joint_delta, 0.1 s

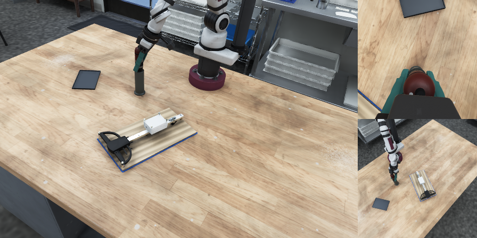R joints 25 12 135 -49 29 81, 263 -200 890, 8 -35 -93, -97 -23 0, 32. Camera 1030 378 1448, -68 -33 -66, -50 86 8

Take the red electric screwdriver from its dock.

R499499499502504496490
